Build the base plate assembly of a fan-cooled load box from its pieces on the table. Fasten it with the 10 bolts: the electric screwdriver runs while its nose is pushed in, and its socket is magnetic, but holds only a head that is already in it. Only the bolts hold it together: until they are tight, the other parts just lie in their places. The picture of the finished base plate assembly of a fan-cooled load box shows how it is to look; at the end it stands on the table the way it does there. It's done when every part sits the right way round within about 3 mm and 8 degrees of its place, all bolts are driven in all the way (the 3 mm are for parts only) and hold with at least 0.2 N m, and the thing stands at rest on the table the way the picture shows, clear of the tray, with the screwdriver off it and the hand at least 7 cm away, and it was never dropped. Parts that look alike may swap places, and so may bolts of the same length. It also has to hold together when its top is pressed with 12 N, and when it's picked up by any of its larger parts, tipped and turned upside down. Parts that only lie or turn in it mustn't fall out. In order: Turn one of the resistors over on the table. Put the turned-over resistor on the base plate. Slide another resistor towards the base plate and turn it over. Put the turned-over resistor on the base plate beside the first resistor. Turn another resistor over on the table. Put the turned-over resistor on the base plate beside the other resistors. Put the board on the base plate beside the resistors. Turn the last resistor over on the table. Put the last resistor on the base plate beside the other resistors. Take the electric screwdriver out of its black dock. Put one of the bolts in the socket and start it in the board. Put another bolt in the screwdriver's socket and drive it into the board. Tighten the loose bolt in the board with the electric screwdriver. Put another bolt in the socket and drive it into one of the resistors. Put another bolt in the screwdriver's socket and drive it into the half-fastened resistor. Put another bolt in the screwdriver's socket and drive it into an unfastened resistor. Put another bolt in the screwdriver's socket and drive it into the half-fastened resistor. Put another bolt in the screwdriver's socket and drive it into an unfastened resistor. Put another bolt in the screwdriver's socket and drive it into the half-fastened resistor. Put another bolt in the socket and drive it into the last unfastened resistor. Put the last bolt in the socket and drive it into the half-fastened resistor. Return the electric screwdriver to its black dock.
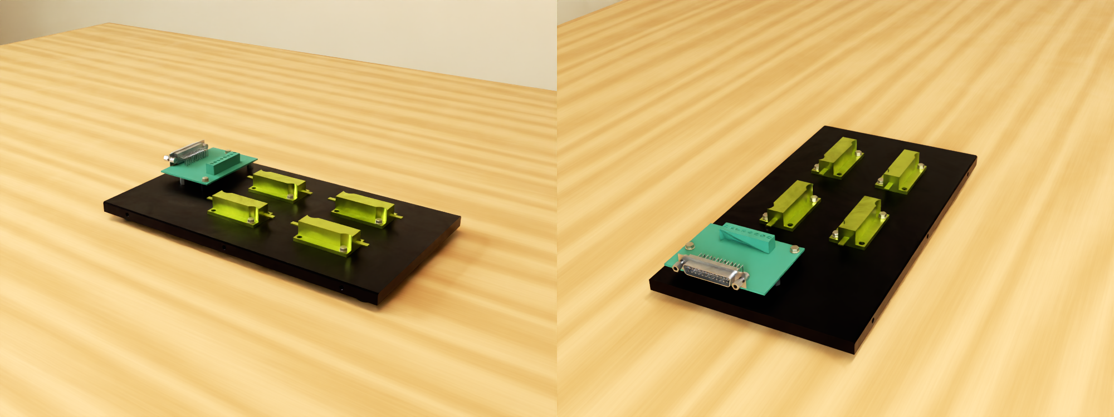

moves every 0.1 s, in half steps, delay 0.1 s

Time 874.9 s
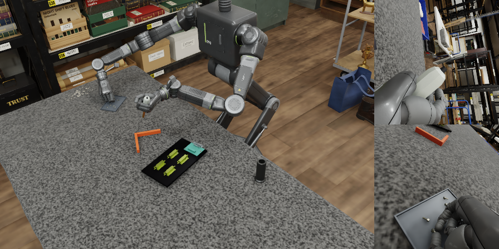C538 R379789686520598503519499402000t518538605i519556607m506544574r490540566l478539560e428721737 L428724588405472488500461592000t535435602i520460565m506462566r490466561l478467558e545744596

R505508505
R505504503t499502501i500497501
R505498505t500501499i500498499
R505492505t501506496i502494496m500500497r500500498l500500497e497492509 Ll500491490
R505486503t502511493i503489492r500500497l501500497
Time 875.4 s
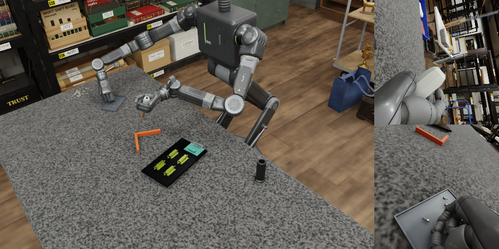C538 R380789686520598504519500402000t518539606i519553608m506544574r490540566l478539560e429721738 L428724588405472488500461592000t535435602i520460565m506462566r490466561l478467558e545744596

R504478499m500500497
R506474499t501513493i501488492m500500497r500500497l501501497
R504470501m500500497r500500497
R502466502m500500497 Lr500492494
R500468502m500500497r500500497l500500498 Li501492492
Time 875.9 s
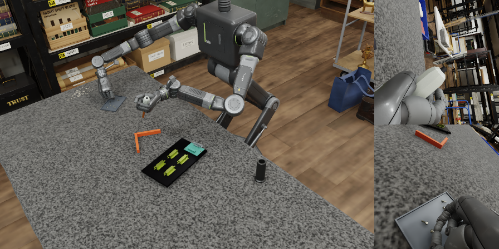C538 R380784687520598504519500402000t518540606i520552608m506544569r491540561l479540555e428719742 L428724588405472488500461592000t535435602i520460565m506462566r490466561l478467558e545743596

Rm500500497l500500498 Lm499491494
R504492499m500500497r499501497l500500498
Rt502512492m500500497l500501498 Lr499492494
Rm500501498
Rm500501498r500501499
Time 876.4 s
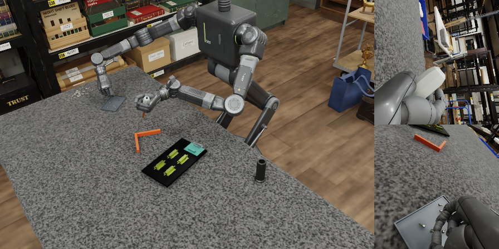C538 R380780687520598504519500402000t518540606i520552608m506544564r490541558l479540552e428718744 L428724588405472488500461592000t535435602i520460565m505462566r491465561l478467558e545743596

Rr500501499l500501499 Lr498492494
hold
Rr500501499
Rr500501499 Lm500491494
hold
R502494500
R502484500502500500500 Ll499491490
R502476498502504498500
R508476487505512493500
